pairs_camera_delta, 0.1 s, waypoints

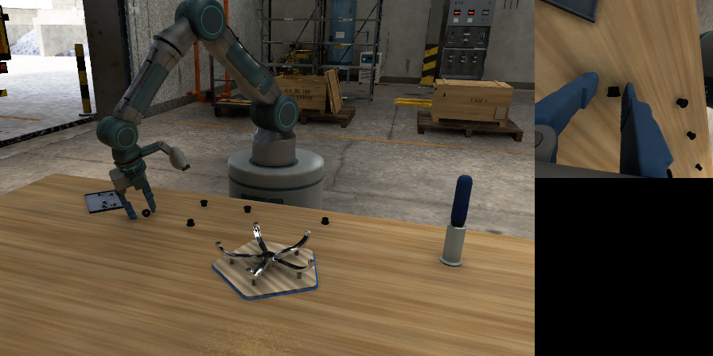R -332 83 1192, 14 77 62, 87 -40 30, 40. Base. Camera 1265, 1 -94 -34

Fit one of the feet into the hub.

position x=-2 y=-11 z=-5 rotation rx=+4.4 ry=-2.2 rz=+3.5 grip=+1 | base forward=+0 left=-1 turn_left=+0.0
